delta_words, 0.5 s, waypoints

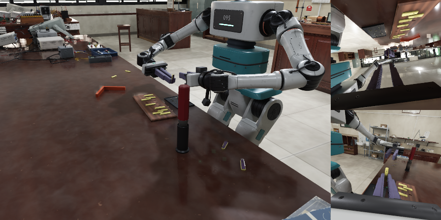R 27 366 1184, 59 21 -78, -80 1 -60, 12. L 86 313 1086, -38 16 91, -92 -1 -39, 27. Base. Camera 489, 0 40 91, 100 0 0

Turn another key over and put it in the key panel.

R left 26 down 18 near 6 tipaway 21 ccw 20 tipleft 23 close 12 L right 45 up 4 near 110 tipnear 28 cw 17 tipright 8 B500500500
